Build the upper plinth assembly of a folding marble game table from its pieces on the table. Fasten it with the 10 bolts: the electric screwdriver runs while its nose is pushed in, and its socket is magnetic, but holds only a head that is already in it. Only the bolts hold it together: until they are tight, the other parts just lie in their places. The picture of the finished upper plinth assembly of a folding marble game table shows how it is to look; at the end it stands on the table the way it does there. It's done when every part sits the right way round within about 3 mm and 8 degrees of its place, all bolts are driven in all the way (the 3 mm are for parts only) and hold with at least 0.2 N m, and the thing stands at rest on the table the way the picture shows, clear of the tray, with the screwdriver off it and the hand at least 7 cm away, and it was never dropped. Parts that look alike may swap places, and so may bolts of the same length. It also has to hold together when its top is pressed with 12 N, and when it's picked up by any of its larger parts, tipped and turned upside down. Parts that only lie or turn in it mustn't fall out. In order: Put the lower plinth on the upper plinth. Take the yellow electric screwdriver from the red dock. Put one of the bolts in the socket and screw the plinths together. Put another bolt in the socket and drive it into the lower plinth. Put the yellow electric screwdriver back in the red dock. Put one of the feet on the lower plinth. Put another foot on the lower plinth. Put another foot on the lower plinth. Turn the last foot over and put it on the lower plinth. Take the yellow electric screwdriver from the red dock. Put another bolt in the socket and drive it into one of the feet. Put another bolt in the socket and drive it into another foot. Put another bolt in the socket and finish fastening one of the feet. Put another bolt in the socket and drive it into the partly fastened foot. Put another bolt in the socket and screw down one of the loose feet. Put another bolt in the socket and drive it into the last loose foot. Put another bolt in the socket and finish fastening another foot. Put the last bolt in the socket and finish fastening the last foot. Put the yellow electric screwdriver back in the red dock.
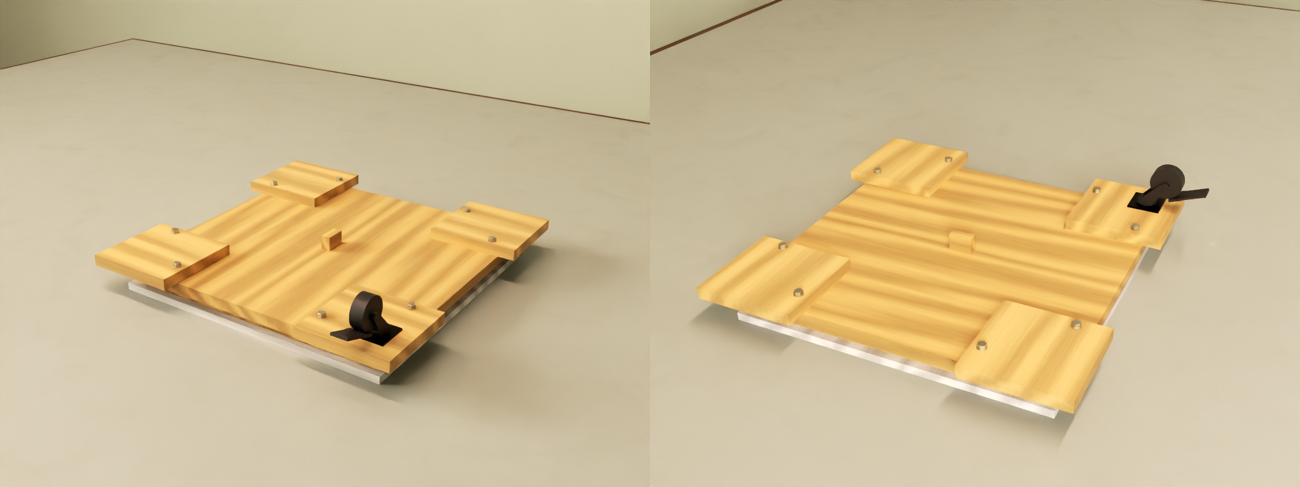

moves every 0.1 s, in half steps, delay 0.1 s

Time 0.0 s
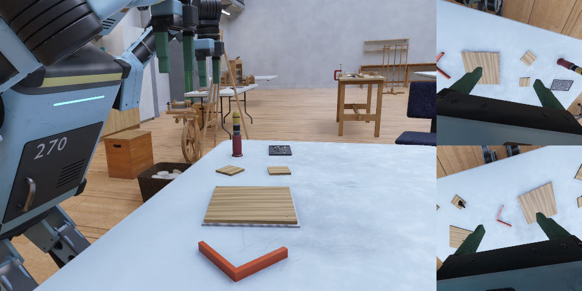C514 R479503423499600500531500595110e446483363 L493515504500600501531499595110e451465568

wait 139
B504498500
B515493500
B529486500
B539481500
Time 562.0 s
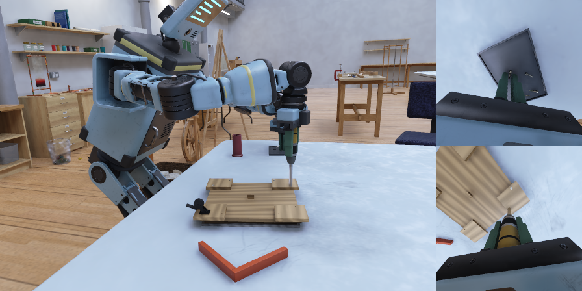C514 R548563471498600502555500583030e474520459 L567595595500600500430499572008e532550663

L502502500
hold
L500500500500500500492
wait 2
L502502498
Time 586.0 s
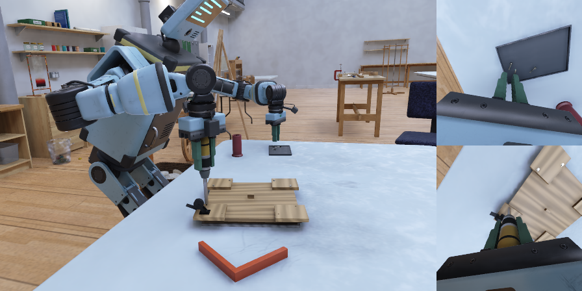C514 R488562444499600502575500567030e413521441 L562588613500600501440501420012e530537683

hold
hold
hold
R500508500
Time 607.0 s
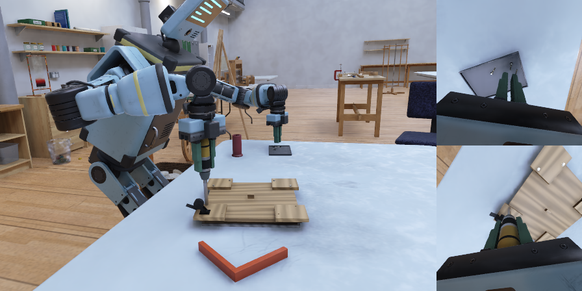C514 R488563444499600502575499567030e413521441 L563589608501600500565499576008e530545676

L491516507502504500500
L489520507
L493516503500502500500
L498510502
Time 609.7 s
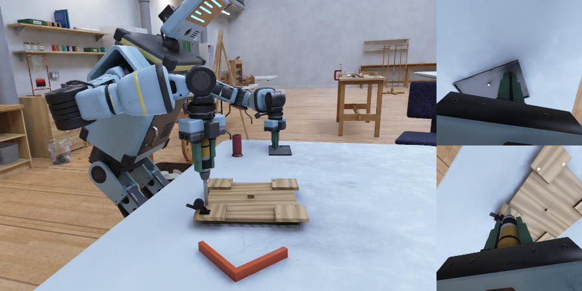C514 R488563444499600502575499567030e413521441 L561595609500600501567499574002e528546678

hold
hold
hold
hold
hold
hold
hold
hold
hold
hold
hold
hold
hold
R500510500
hold
R500512500
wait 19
R500506500 L500492500
R500500500 L500482498
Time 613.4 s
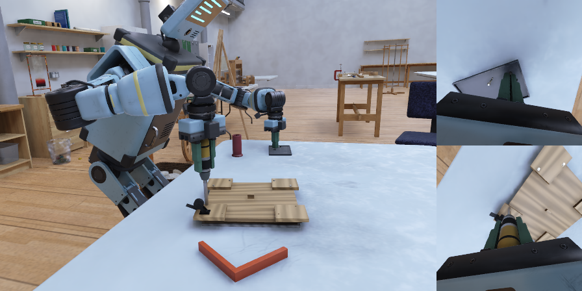C514 R488563444499600502575499567030e413521441 L561595609500600501567499574001e528546678

R500486500 L497470490496492501500
R500474502 L491464479493480505500
R503456508502498500500 L480460457486464510500
R509444520504496499500 L469462437480450513500
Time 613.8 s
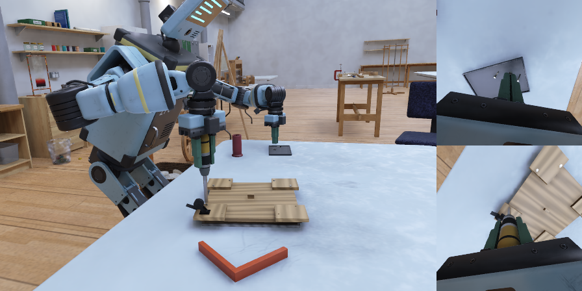C514 R488559444499600502574499567030e414521441 L560588606498600497559503581001e529545678

R517446537507492497500 L461468420475434519500
R524454558511488495500e538504499 L457472407472424524500
R535464578515484494500e543496498 L458472401473420531500
R543470593519482493500e551496499 L458472401475420535500
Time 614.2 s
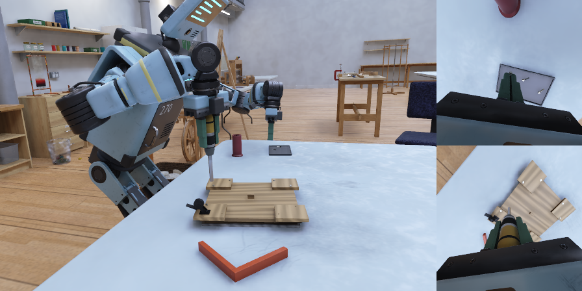C514 R493548454501600508570493571030e420523441 L551581588490597476511525596001e529550671

R547474598520480491500e556500502 L456472399476422541500
R547472598520480491500 L456470399477424545500
R547474596520480489500e563512509 L456472399479426550500e483538449
R547476596520480489500 L458472399480430554500
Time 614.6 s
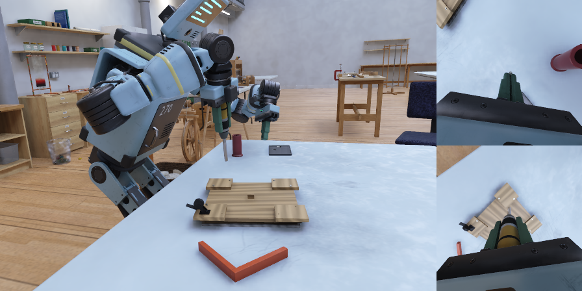C514 R503543475505597523558479579030e432523442 L541575566483586452448534579001e527558660

R545474597520480487500 L459470403482436556500
R543474597520480487500 L460472411484442554500
R544472599520480487500 L468472425487454547500
R547474598518482486500 L476476442489466535500
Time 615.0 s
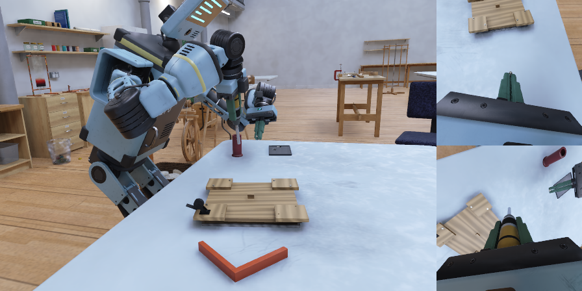C514 R512538495509592537543462582030e446527445 L533568546478570433410512542001e523567647

R546480591516484486500e561510529 L485482464493480521500
R541486583514486488500 L491488480497490510500
R531496567512488490500 L497494492
R521506549509492493500
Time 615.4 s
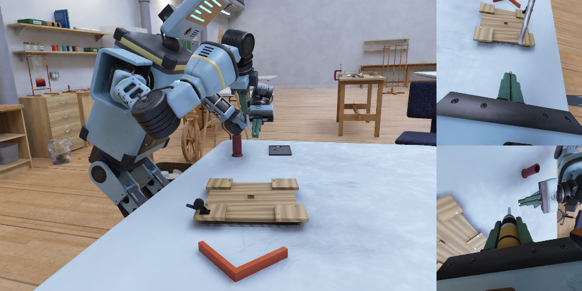C514 R521534514512587549529450582030e460529452 L530565538478564427405501530001e519569641

R512508528
R506508513
R501504506500500498500
hold
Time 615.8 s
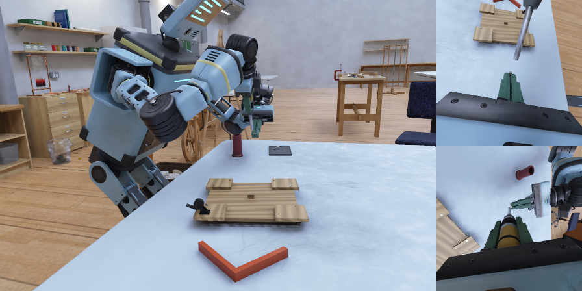C514 R524536520513585551526447581030e464532455 L530565538478564427405501530001e519569641

hold
hold
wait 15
R501504504
R506512513
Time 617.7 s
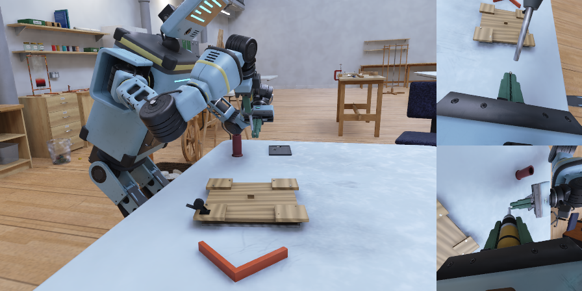C514 R524536520513585551525447581030e464532455 L530565538478564427405501530001e519569641

R509518520
R510516518
R507510511
L500498500
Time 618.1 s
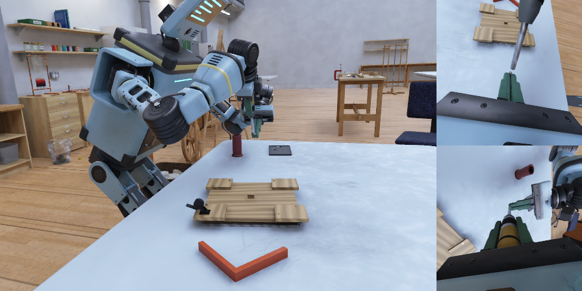C514 R525539523513585551525447581030e466534456 L530565538478564427405501530001e519569641

hold
R500498500
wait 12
R500502502
R501506504
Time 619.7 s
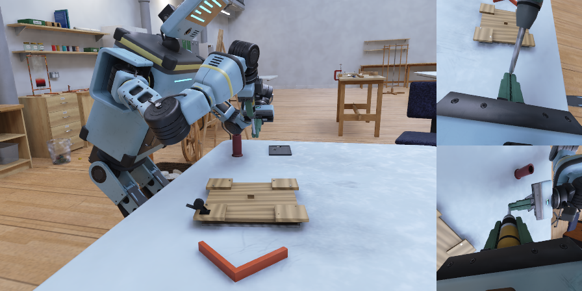C514 R526540524513585551525447581030e466534457 L530565538478564427405501530001e520569641

R501510506
R501510508
R501508506
hold
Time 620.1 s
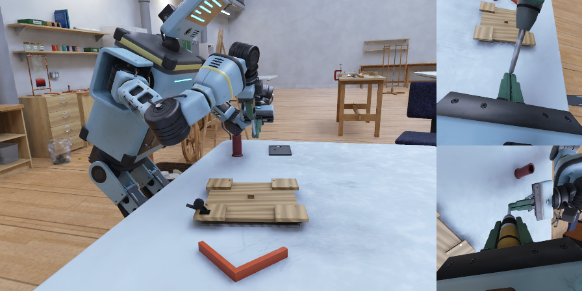C514 R526541525514585551526447581030e466535457 L530565539478565427405501530001e520569641

R499506504
R499508506
hold
R501508506
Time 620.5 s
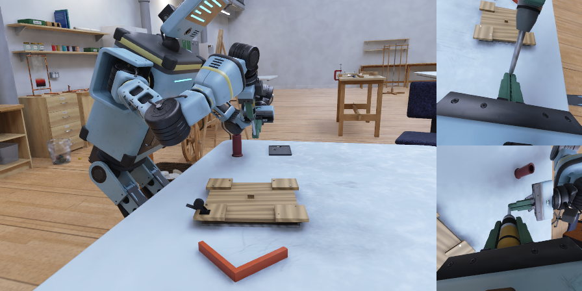C514 R526541525514585551525447581030e466535457 L530566539478565428405501530001e520569641

hold
hold
R499508504
hold
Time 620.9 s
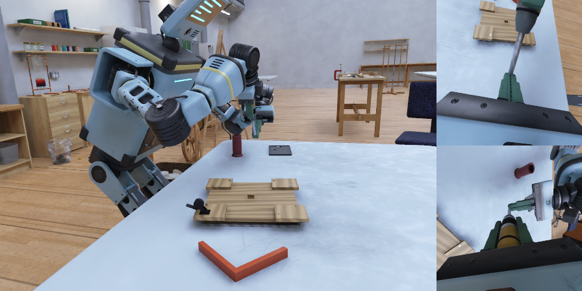C514 R526542525514585551525447581030e466535457 L530565539478565427405501530001e520569641

R499508504
R501508506
hold
hold
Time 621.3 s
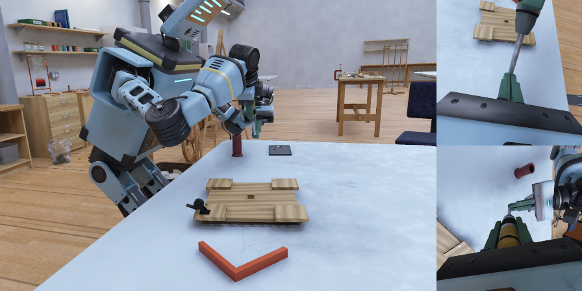C514 R526542526514585551525447581030e466535457 L530566539478565428405501530001e520569641

hold
R499508504
hold
Re505516507
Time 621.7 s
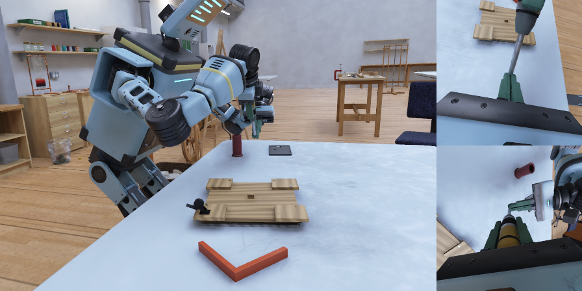C514 R526542526514585551525447581030e466535457 L530566539478565428405501530002e520569641

R498504502
R498498498502500502500
R498494498 L497490495496500499514
L499494496498500502509
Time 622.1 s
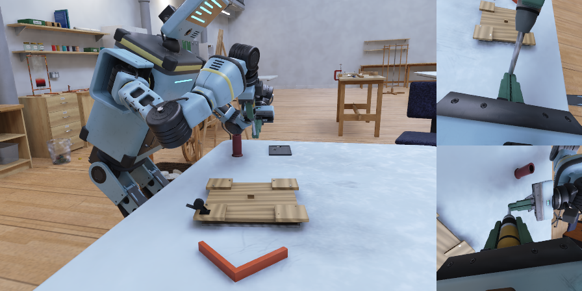C514 R526541525513585552525447581030e467536458 L530565539478565427405501530002e520570641

hold
hold
R498496498
R497492493
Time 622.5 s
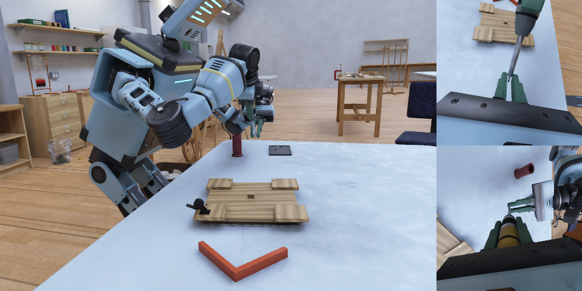C514 R526542525513585552526447581030e467537458 L530565538477564427405500530010e520570640

R498488484500502502500 L501496504500500498500
R503486468497504506500 L503492510
R508488447495510509500 L505490519499506492500
R513492425490516511500 L508490527498516484500
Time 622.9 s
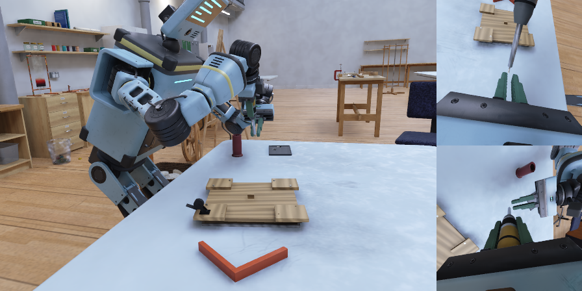C514 R526540520512586550529448581030e466535457 L530564540478565427405501530010e520569641

R517498408488522514500 L512492532496530471500
R523504394485524518500e485454480 L513498534496542457500
R526506391483526518500e483442477 L513506536495552447500
R524504388482528516500e486446482 L513510536495560439500
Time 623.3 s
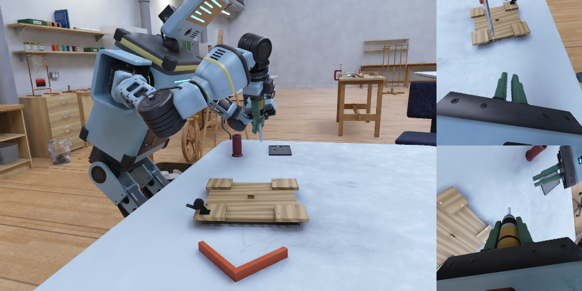C514 R531540500509591540547461579030e463528453 L533563547477569431419526552010e523566646

R522506390482528516500e493454489 L511514534495564437503
R524508388482530514500e499456496 L514512532495566439500
R526508387480530513500 L513514534496570441496
R528508387480530513500e515460506 L515512535496572441500
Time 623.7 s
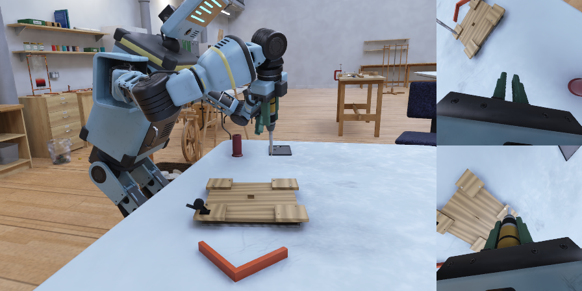C514 R536541476506596527567477570030e462518451 L536565554480576439470555578013e527561652

R530512389480530511500 L515516536496572443500
R528508389479530509500 L515510535496574445500
R523512398481528507500 L513512534497576447500
R519524410483524508500 L513514536499576449500
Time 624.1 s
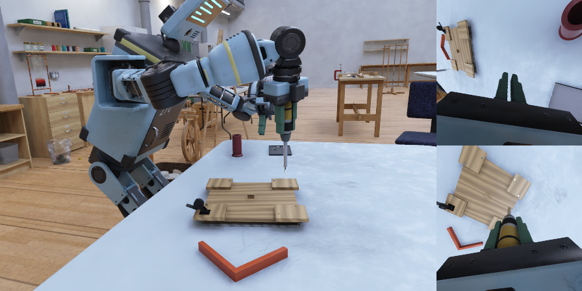C514 R541543452501599512582492556030e466511453 L539568562482583447538555574008e530556657

R514532429485518506500 L515514538501578452500
R511536453490512503500 L515512536501580454500
R508536475494508501500 L515514536500580456500
R503530490 L513512536500580458500
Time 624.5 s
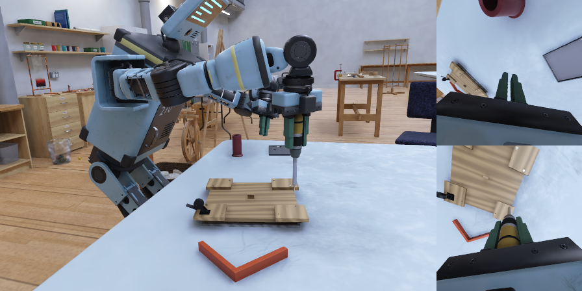C514 R544550438499600504589499545030e472510456 L542571570485589458587532536008e531551662

R500520498 L513512536502584460500
L513512534503584462500e508474517
L515512536503584464500
R502498502 L515512536503586466500
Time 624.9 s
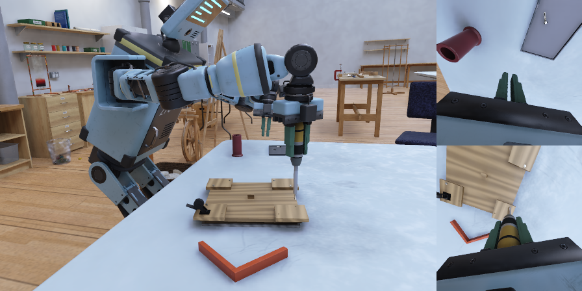C514 R544554438498600503589500545030e472512457 L545574577488594467597504477008e533547666

L515512536505586468500
L515512535506586473500
L515510535506588475500
L513512534507588477500
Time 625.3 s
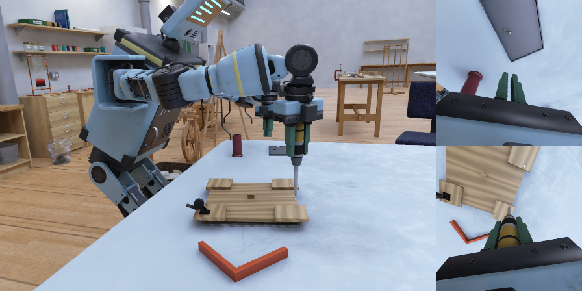C514 R544554438498600503589500545030e472512457 L549577585491597477563488423008e533543669

L513512536507590477500
L515512536507590479500
L513510534508590483500
L513510534510590487500
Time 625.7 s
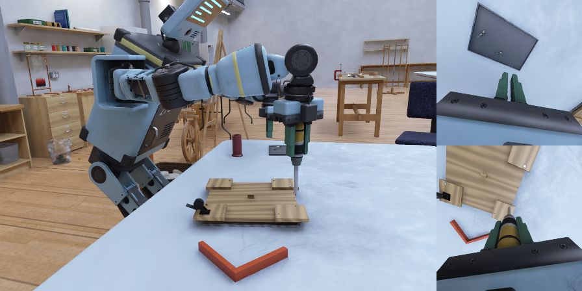C514 R544554438499600503589500545030e472512457 L552579593495599488500487401008e533540672

L515514535512586490500e502480512
L516518533510580489500
L512522528507568491500
L507526521507550495500
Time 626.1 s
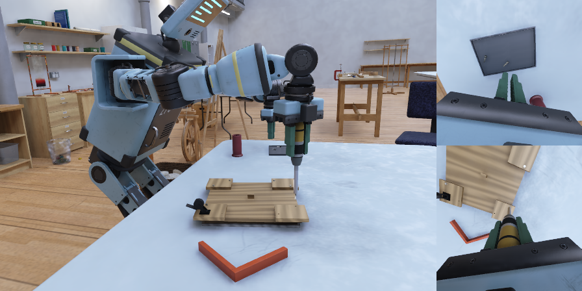C514 R544554438499600503589500545030e472512457 L555582600499600497442497419008e534536674

L502526512505532497500
L501522504502516498500
L500516500
hold
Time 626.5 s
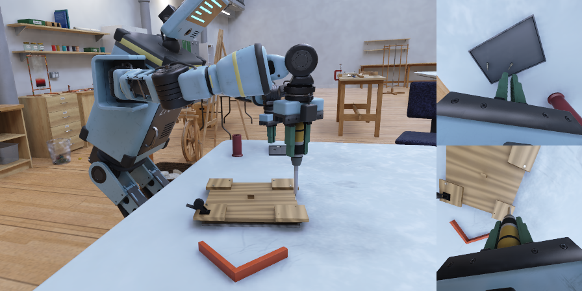C514 R544554438498600503589500545030e472512457 L555588602500600501426501433008e533537676

hold
L500500500
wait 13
R500506500
R498516498
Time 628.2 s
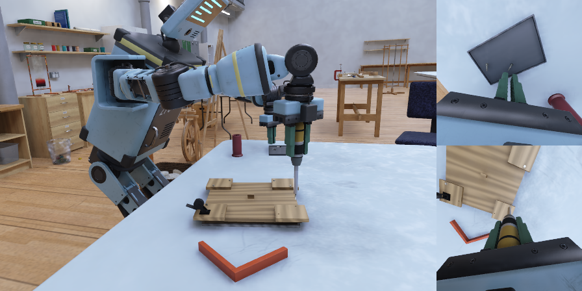C514 R544554438499600503589500545030e472512457 L555588602500600500426501432008e533537675

R498516498
R500510498
hold
R500500500
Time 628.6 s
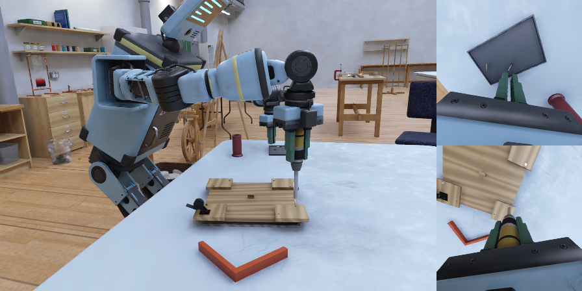C514 R544557437498600503589500545030e472514457 L555588602500600500426501432008e533537675

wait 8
R500500500
R500502500
hold
R500502500
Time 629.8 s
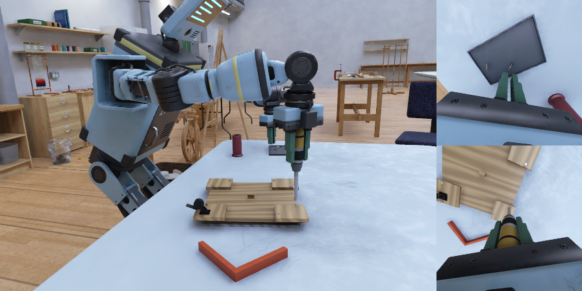C514 R544558437498600503589500545030e472514457 L555588602500600500426501432008e533537675

hold
R500502500
hold
R500502502
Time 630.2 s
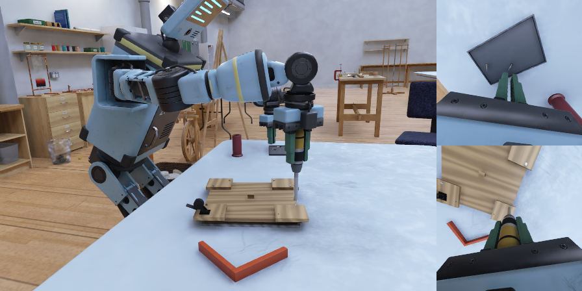C514 R544558437499600503589500545030e472514457 L555588602500600500426501432008e533537675

hold
hold
hold
hold
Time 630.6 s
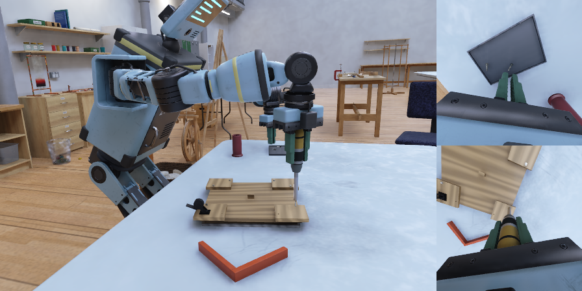C514 R544558437499600503589500545030e472514457 L555588602500600500426501432008e533537675

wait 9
R500504500
R500506500
R500508500
hold
R500508500
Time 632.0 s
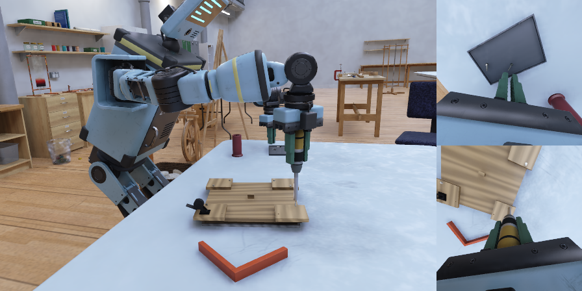C514 R544559437499600503589500545030e472514457 L555588602501600500426501432008e533537675

hold
R500508498
R501508496
R503508496
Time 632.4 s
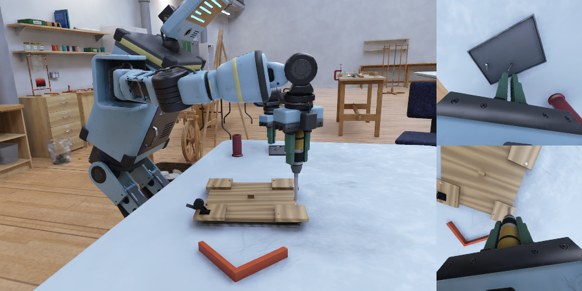C514 R544559437499600503589500545030e472514457 L555588602501600500426501432008e533537675

hold
R502500502
R501500504
R499504504
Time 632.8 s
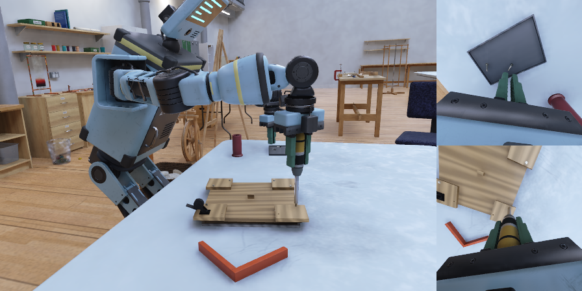C514 R545560437498600503589500545030e472515457 L555588602500600500426501432008e533537675

R498506502
R498508502
R498510502
R498508500
